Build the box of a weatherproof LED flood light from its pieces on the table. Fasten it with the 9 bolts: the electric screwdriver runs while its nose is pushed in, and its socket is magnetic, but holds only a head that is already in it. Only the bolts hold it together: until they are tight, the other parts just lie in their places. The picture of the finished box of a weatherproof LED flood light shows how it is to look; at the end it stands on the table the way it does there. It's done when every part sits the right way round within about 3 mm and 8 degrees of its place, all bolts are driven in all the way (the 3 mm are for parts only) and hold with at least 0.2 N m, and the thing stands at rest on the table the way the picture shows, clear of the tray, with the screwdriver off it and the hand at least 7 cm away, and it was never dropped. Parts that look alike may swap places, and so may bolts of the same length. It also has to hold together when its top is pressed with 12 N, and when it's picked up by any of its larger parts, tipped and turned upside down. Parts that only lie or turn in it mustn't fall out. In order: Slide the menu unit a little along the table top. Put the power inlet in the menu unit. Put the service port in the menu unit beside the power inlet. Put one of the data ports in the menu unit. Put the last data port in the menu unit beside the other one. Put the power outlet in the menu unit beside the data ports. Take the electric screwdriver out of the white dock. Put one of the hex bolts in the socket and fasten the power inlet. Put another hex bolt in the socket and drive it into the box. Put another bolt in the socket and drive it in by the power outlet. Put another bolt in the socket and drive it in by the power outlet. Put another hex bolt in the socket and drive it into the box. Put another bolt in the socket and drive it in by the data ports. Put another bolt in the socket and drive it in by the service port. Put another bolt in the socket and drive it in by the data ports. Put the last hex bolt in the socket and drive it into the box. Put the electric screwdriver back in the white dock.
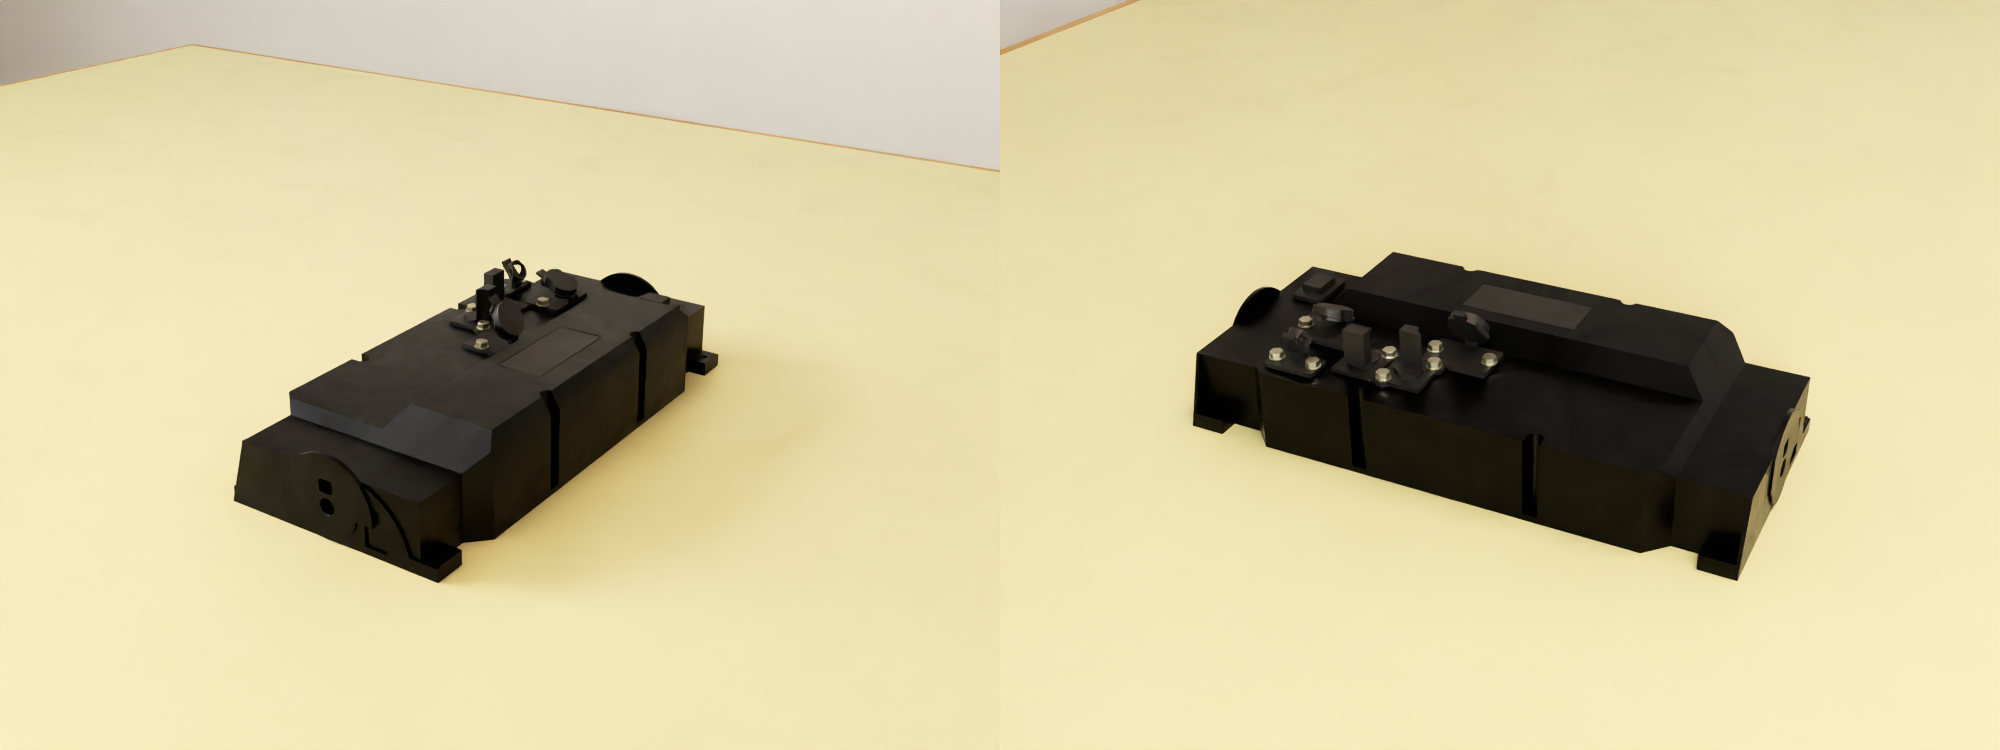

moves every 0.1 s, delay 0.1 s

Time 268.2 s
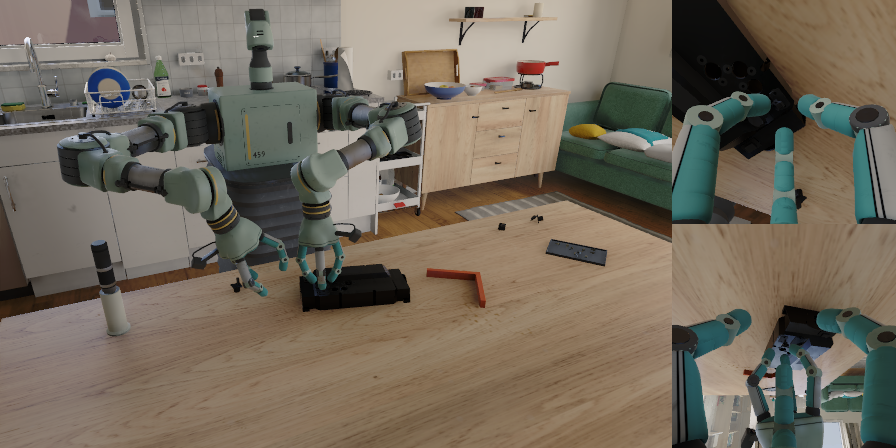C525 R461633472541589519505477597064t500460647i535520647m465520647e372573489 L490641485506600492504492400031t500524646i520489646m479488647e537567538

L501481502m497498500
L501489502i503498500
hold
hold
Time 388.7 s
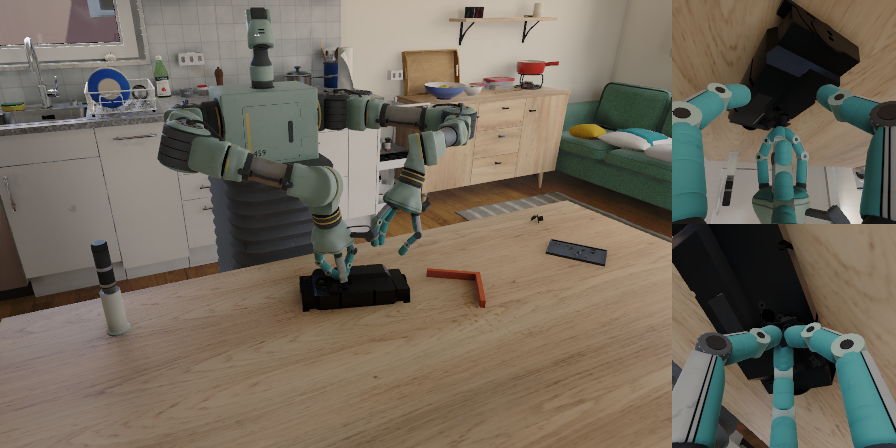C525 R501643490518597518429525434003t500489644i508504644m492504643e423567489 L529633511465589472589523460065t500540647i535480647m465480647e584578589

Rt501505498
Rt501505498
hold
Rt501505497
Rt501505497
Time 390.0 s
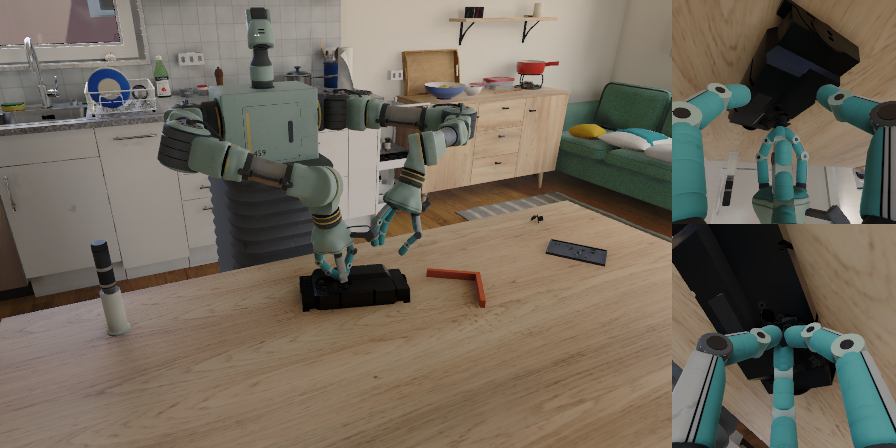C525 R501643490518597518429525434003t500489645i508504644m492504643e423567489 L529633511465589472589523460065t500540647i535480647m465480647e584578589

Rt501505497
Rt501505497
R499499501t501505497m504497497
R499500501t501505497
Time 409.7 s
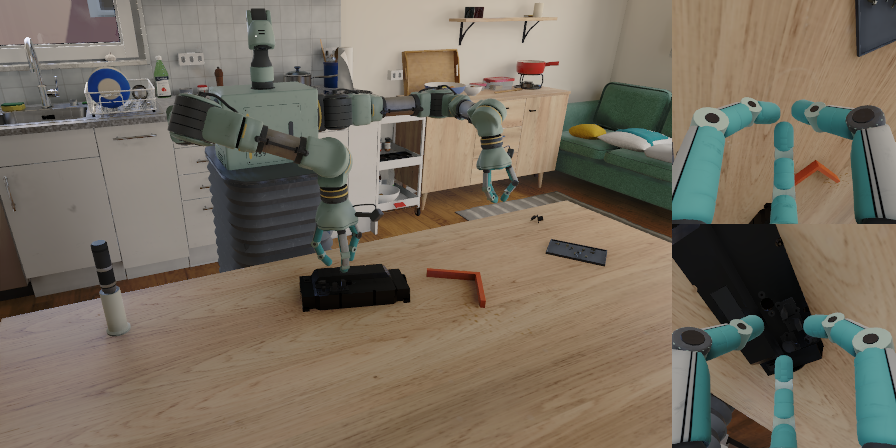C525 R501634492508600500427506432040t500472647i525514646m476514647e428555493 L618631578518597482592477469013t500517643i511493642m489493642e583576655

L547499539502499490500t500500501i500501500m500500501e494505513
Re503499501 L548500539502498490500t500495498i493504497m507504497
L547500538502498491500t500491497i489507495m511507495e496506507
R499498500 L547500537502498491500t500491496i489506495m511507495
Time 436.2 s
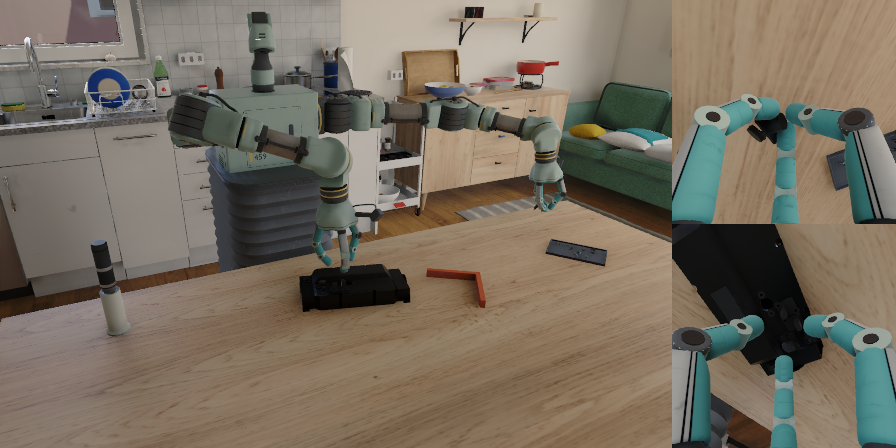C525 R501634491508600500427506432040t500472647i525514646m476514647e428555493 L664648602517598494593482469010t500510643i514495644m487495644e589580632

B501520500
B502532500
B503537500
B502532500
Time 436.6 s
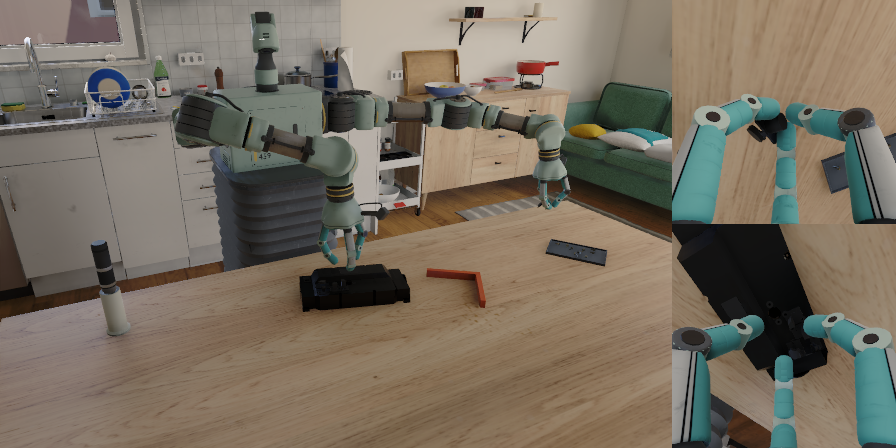C525 R506634494509600500427506432040t500472647i525514646m476514647e435555496 L670646604518598494593481469010t500510643i514495644m487495644e595580634

B501519500
hold
hold
hold
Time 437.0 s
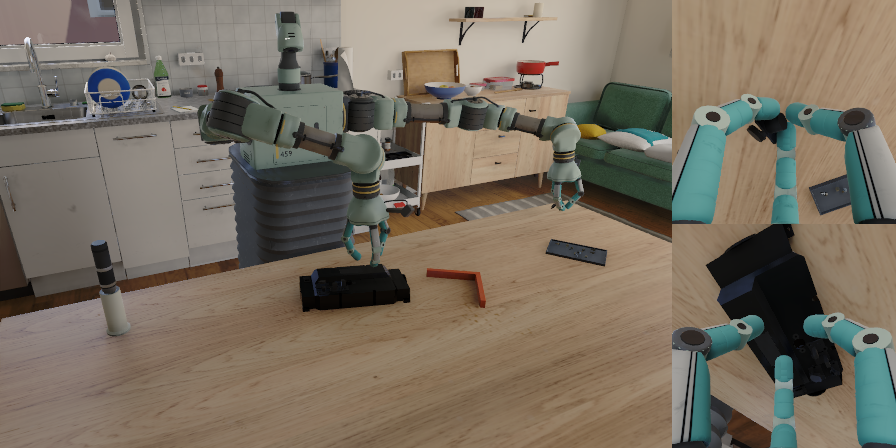C525 R517634498507600499427505431040t500472647i525514646m476514647e443555498 L681649608517598494593482469010t500510643i514495644m487495644e604580639

hold
hold
hold
hold
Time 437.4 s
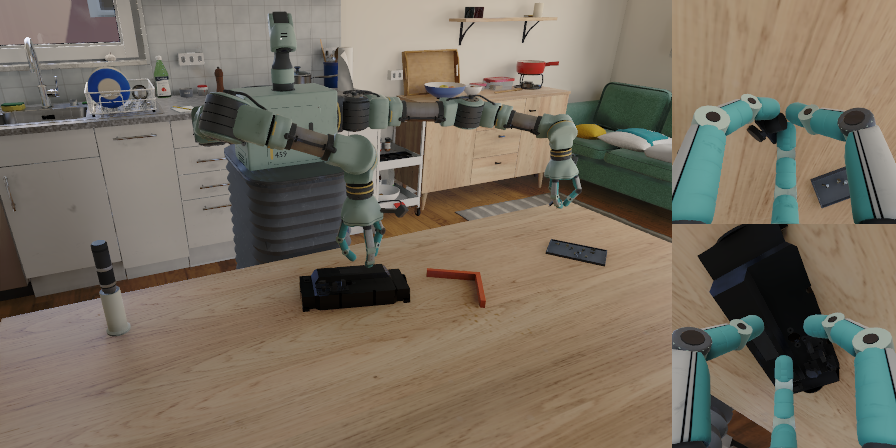C525 R515634497508600500427506432040t500472647i525514646m476514647e443555499 L679648607517598494593482469010t500510643i514495644m487495644e603580637

hold
hold
hold
hold
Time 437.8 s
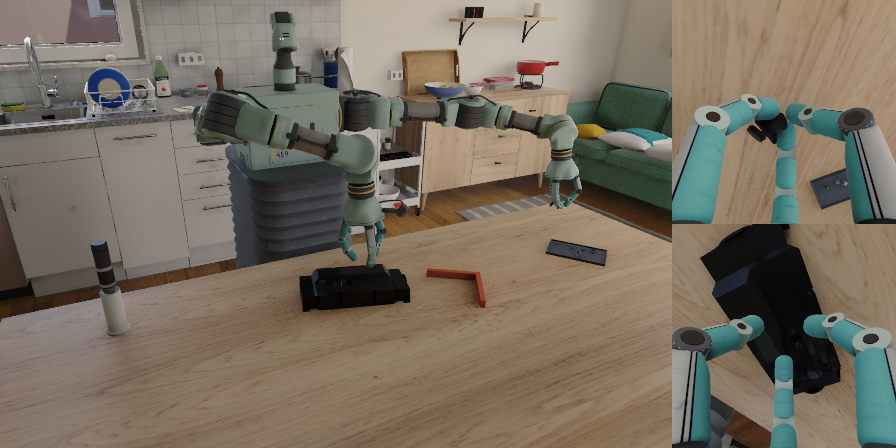C525 R515634497508600500427506432040t500472647i525514646m476514647e443555499 L679647607517598494593482469010t500510643i514495644m487495644e604580638

hold
hold
hold
hold
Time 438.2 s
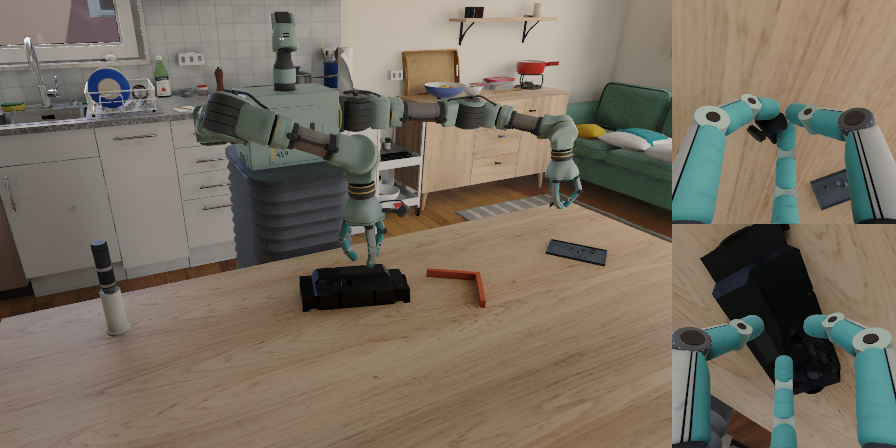C525 R516634497508600500427506432040t500472647i525514646m476514647e443555499 L679648607517598494593482469010t500510643i514495644m487495644e604580638

hold
hold
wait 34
R498498501501503499500 L497495500
R496497502502508497500 L496489499
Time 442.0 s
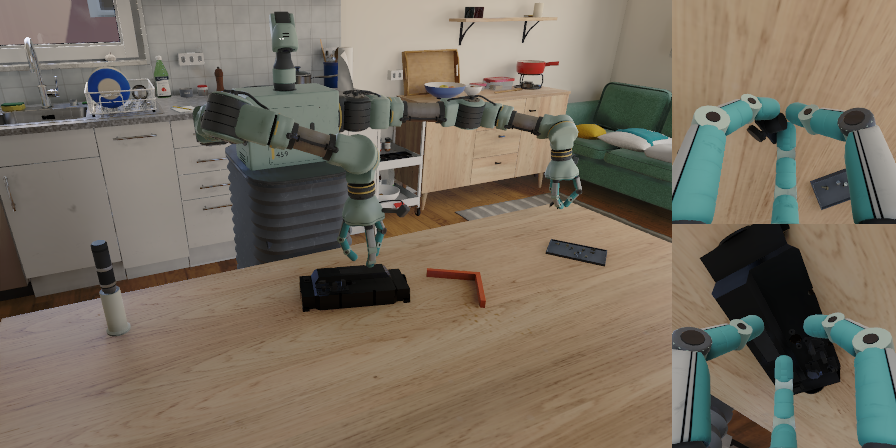C525 R516634497508600500427506432040t500472647i525514646m476514647e443555499 L679648607517598494593482469010t500510643i514495644m487495644e604580638

R494496504505516494500t500501500i498499500m502499500 L490483496499499501500
R491495507508527491500t500507498i492495497m508495497 L481478492498498504500
R488494509512536489500t500513495i484491493m516491493 L468479487497497507500
R487492511515542488500t500517493i480489490m520488490 L458484480497495509500
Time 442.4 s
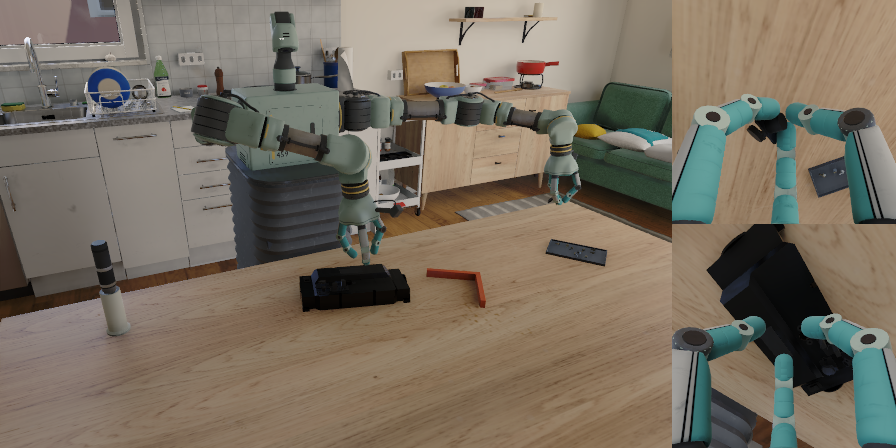C525 R514633498516599503415515449032t500475646i521512645m480512645e438556497 L676643605515599493594484470010t500510643i513495644m487495644e603578640

R486492511518544488500t500510497i488493495m512493495 L451490476496494511500
R486492512521544489500t500507498i491495497m509495497 L447494474496494512500
R486493511523544490500t500505500i495497499m506497499 L446495474496494513500
R487493511525543491500t500490505i512508507m488508507 L444495474496494513500
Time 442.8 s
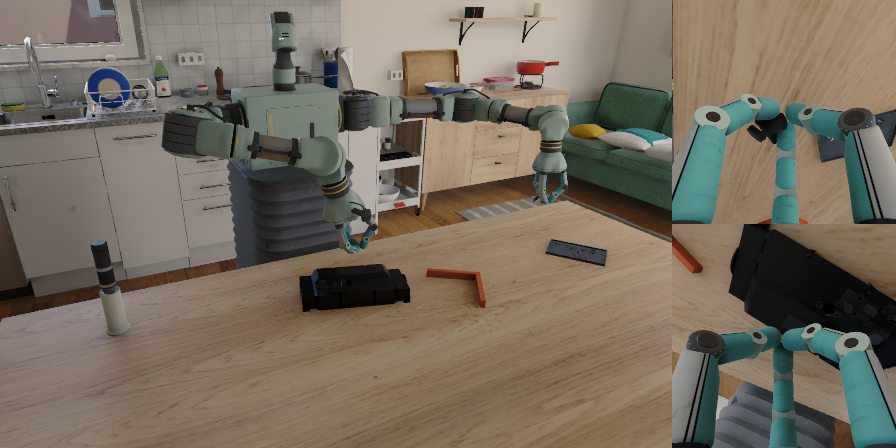C525 R510631503533594511406533502001t500489641i507503639m494503640e423561493 L659640597503599489597494477010t500510643i513495644m487495644e602577647

R487493511527542492500t500491505i509506506m491506506 L444495474496494513500
R487492512529541493500t500493505i508506506m491506506 L445494474496494513500
R487492512532539494500t500499502 L446495474496494514500
R487493512533538494500i501501501 L446496473497494514500
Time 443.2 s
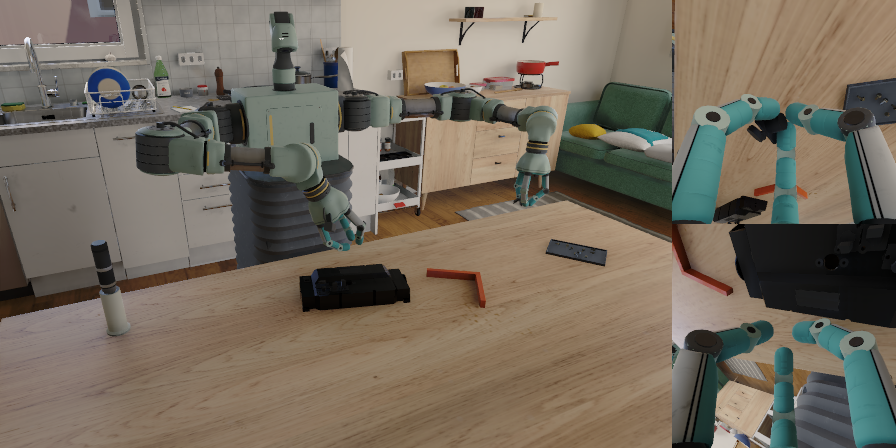C525 R507628507549585519424531557020t500481646i515509646m485509646e409569491 L640638588490598485598508484010t500510643i513495643m487495644e601578651

R488494511535537495500t500502500i499499500m501499500e465526504 L445497473497494514500
R488493512536535496500t500506498i494496497m507496497 L445496473497494513500e501500496
R488492512538533497500t500511495i487492493m514492493 L445496473498494513500
R488491512539531498500t500516492i481489488m520489488 L445496473498494513500
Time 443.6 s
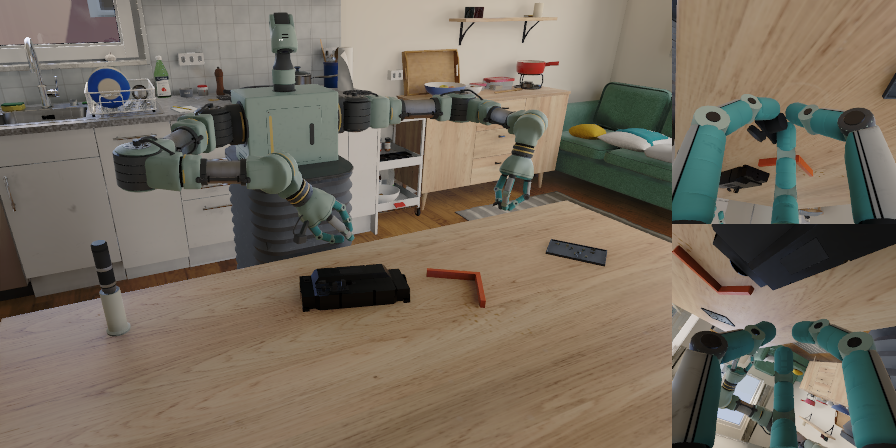C525 R503626511564572527458503591014t500485646i513507645m487507646e397578492 L621638578475595480597523491010t500510643i513495643m487495644e601578652

R488493511541530499500t500510495i488493493m512493493 L445497473498494514500
R488494511542528499500t500508496i489494494m510494493 L446497473498495514500
R488494512543525500500t500508496m511494493 L447496473498495514500
R489494513542523500500i489494493 L445495473498495514500
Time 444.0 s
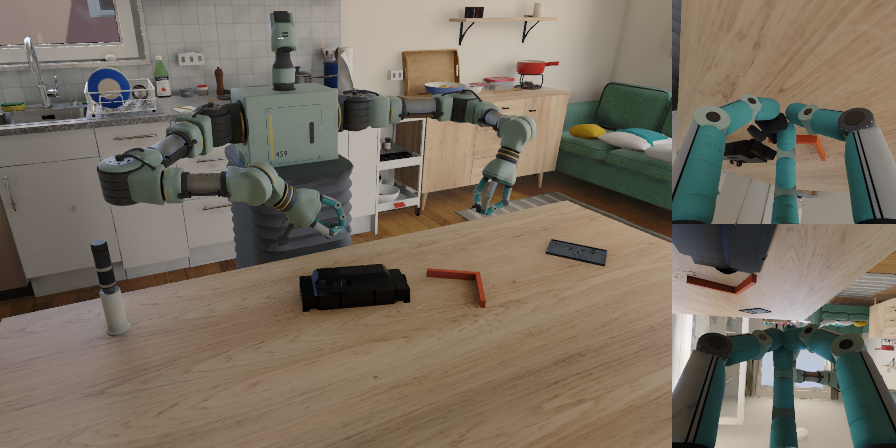C525 R500623515576556533491458590000t500492643i506502642m494502642e386587496 L603637569462590476592538497010t500510643i513495643m487495644e601578650

R494496513538518501500i489494493m512494493 L445496473499494514500
R502500513530514500500t500509496i488494493 L445496474499495514500e504501484
R508503511520508500500 L446496475499495514500
R511504510 L446495475499495513500
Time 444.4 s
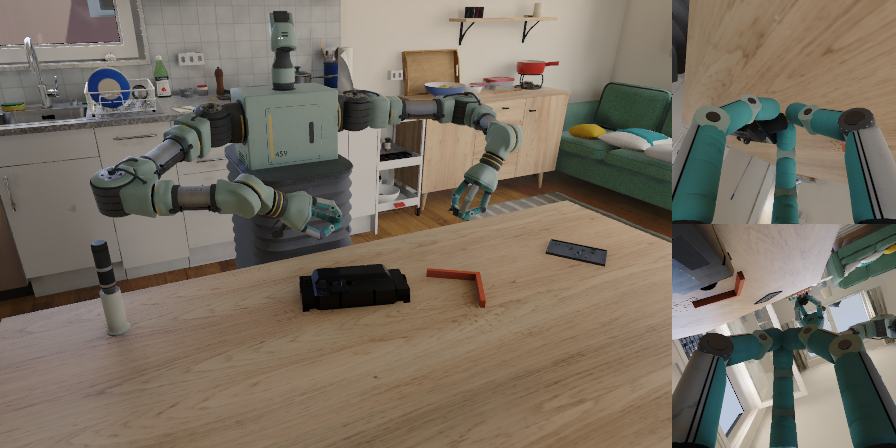C525 R499622519583541537509424565000t500492643i506502642m494502642e380594499 L584636559450582473585553502010t500510643i513495643m487495644e602579645

R508503507t500510495i487494492m513493492 L445496475500495514500
L444495474500495514500
R501500502500500500500i487493492 L444496474500495514500e503506473
Rm514493491 L445496473500496514500
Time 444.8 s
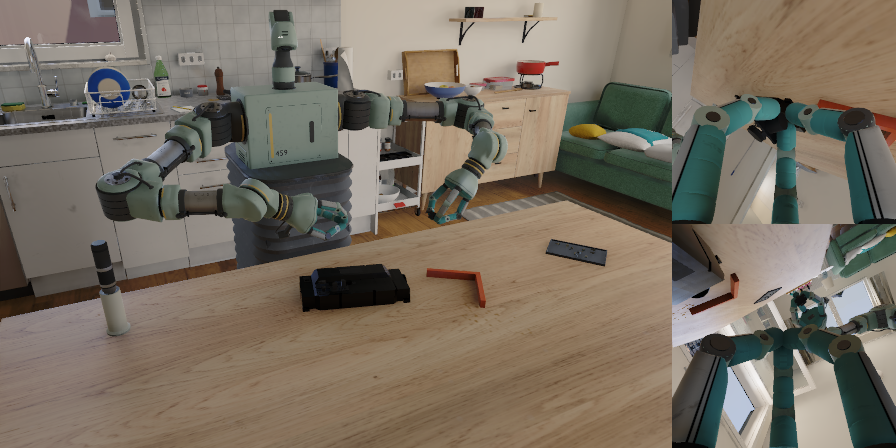C525 R502623521584539538510421560000t500492644i506503643m494502643e382596499 L565634550439573470575566507010t500510643i513495643m487495644e603581639

R499499501t500510494 L445496473500496514500
L446497473500496514500
L446497474500496514500
L446496475500496514500e499513464
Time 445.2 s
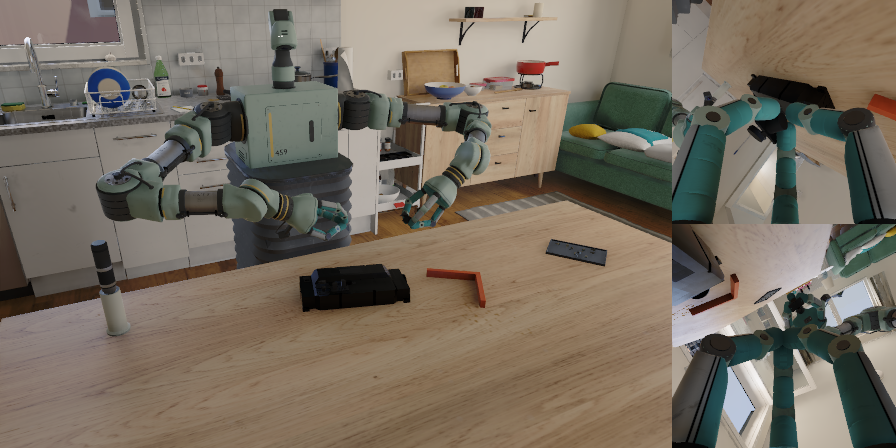C525 R502624521584539538510421560000t500492644i506502643m495502643e382596499 L546633540429562467563577511010t500510643i513495643m487495643e604583629

L446495475501497514500
L446495475501497514500
L449496476501497514500
L452500479501497513500
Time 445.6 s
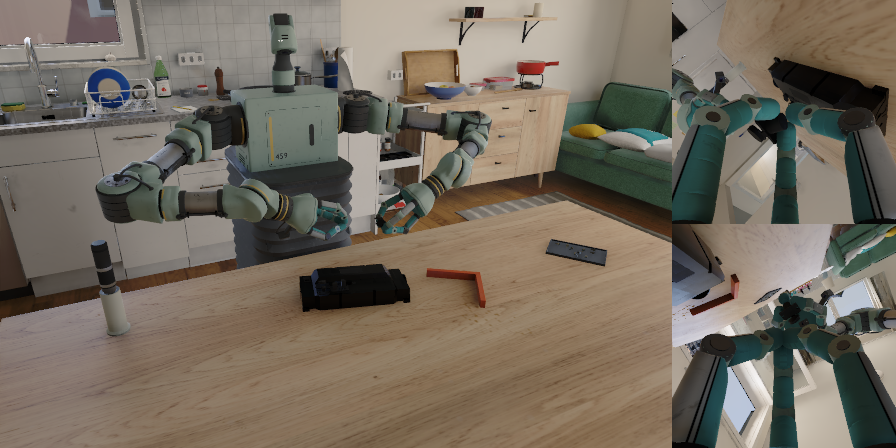C525 R502623521584539538510421560000t500492644i506502643m495502643e382597498 L527632531421550465549586514010t500510643i513495643m487495643e603588616

L462505484501497512500
L474507489500498509500
L487507494500499506500
L494504498
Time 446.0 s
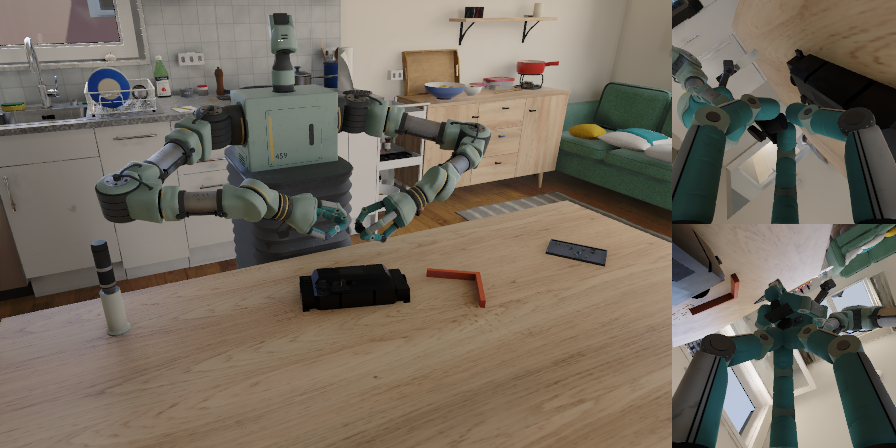C525 R502623521584539538510421560000t500492644i506502643m495502643e382597498 L515634525416540463537592516010t500510643i513495643m487495643e601595606

hold
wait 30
R500499501t500509495i488494492m512494492
R502500502t500504498i494497497m506497497
R505501503t500497502i502502502m498502502
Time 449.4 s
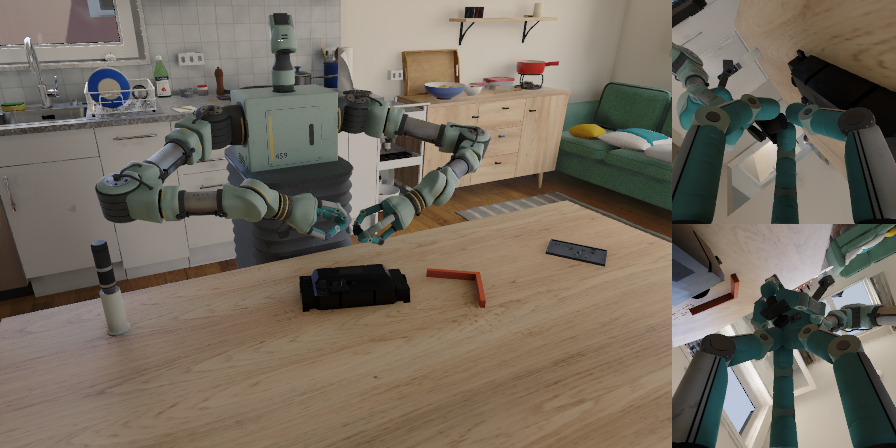C525 R502623521584539538510421560000t500492644i506502643m494502643e382597498 L514635525416539463535592516010t500510643i513495643m487495643e600597606

R508503505t500495503i506504504m494504504
R510503505
R509503505t500497501i504503502m496503502
R506502504501500499500
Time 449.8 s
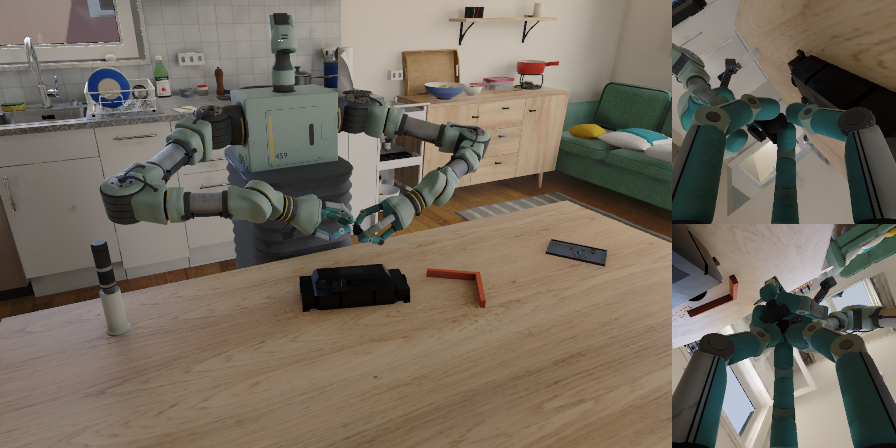C525 R505625522584539538510421560008t500488647i511506646m490506647e385598498 L514635525416539463535592516010t500510643i513495643m487495643e600597606

hold
hold
R500498501
hold
hold
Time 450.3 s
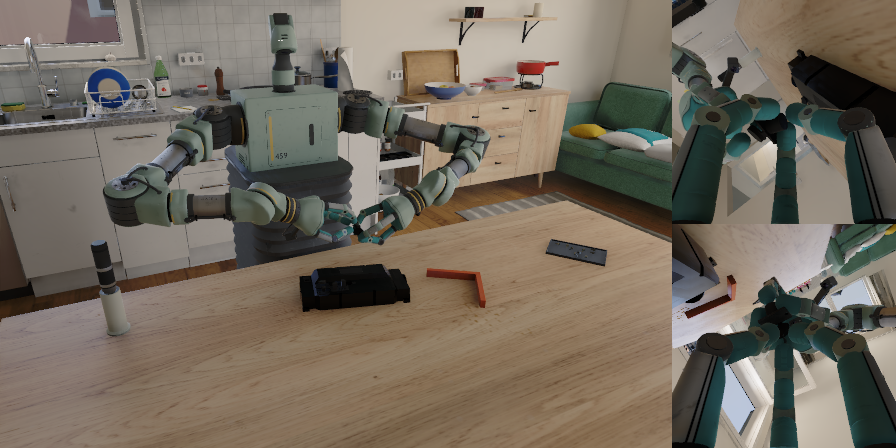C525 R506625522584538538509420559011t500487647i512507647m488507647e386599497 L514635525416539463535592516010t500510643i513495643m487495643e600597606

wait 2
R500499502
R501500502
R502500503
R504501503
R505502504
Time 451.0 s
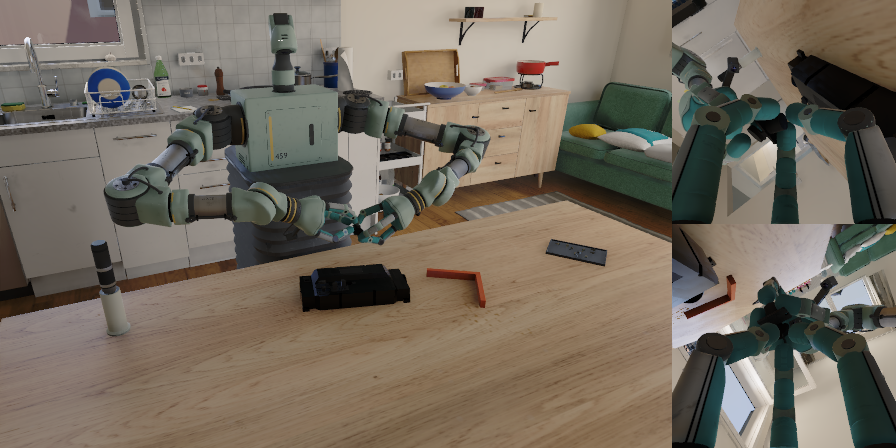C525 R507626523584538538509420559011t500487647i512507647m488507647e387599497 L514635525416539463535592516010t500510643i513495643m487495643e600597606

R505502504
R504502504
R503501503
hold
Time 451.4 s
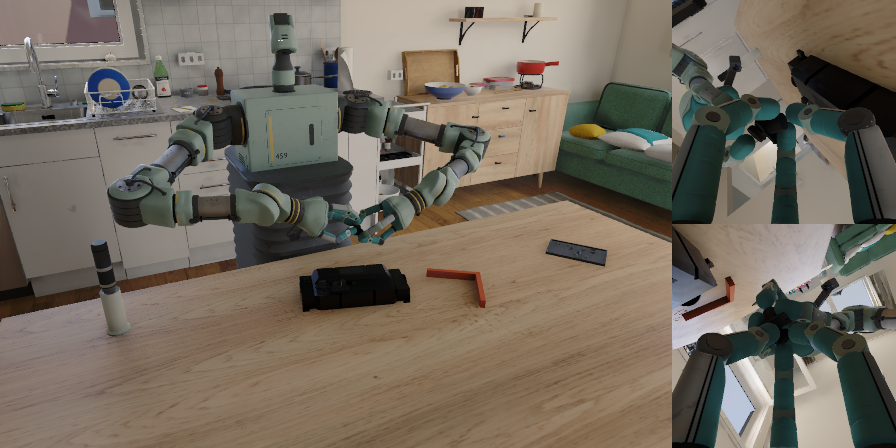C525 R508627524584538538509420559011t500487647i512507647m488507647e389599497 L514635525416539463535592516010t500510643i513495643m487495643e600597606

hold
hold
Rt500501500i498499500m502499500
Rt500502499i497498498m504498498
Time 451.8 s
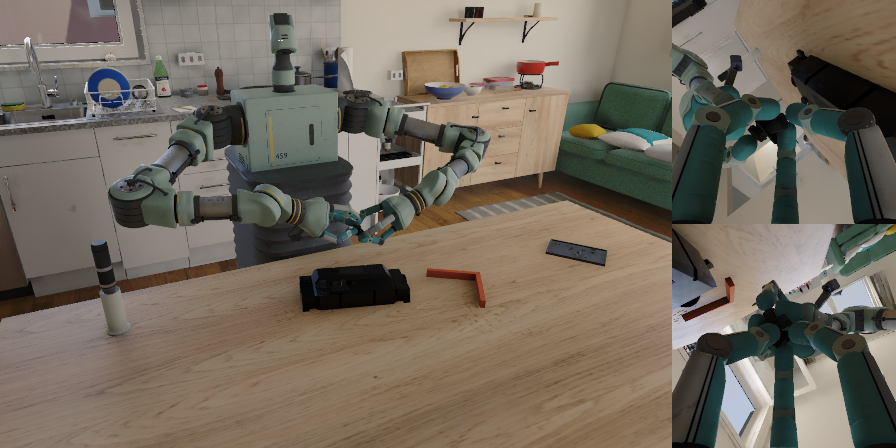C525 R509627524584538538509420559010t500487646i512507647m488507647e389599497 L514635525416539463535592516010t500510643i513495643m487496643e600597606

Rt500505498i493496496m508496496
Rt500506497i492495495m509495495
hold
Ri494497497
